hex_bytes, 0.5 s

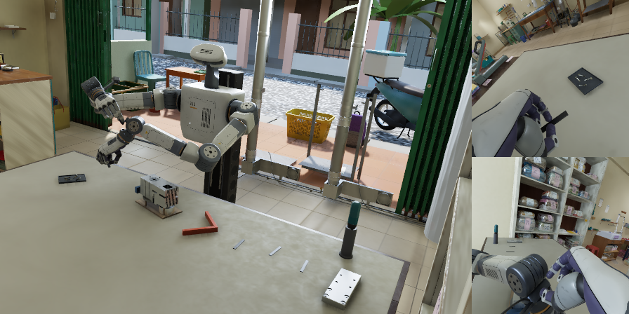R -426 460 1617, 60 78 -18, 28 -41 -87, 9, tips 15 29 124, 15 64 125, 6 44 74, -10 41 66, -21 39 59. L -486 662 1619, -7 99 13, 94 2 34, 0, tips 18 -37 106, 18 -57 107, 6 -45 63, -10 -42 57, -22 -42 51. Base. Camera 778, 3 34 94, 100 -9 0

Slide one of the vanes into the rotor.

800800800800800800E65800800800800800800800800800800800800800800800800800800800800800FEE800800800800800800800800800800800800800800800800800800
